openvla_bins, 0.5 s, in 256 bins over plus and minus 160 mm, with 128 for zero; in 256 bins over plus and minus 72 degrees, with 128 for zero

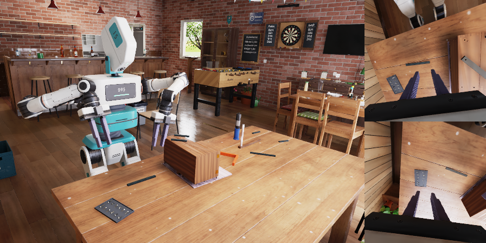R -341 95 1096, 29 96 1, 65 -20 73, 36. L -128 117 1322, -22 96 15, 77 8 63, 40. Base. Camera 1457, 4 -95 -30

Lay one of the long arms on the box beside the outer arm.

128 128 128 128 128 128 72 105 156 120 138 72 125 79 128 128 128
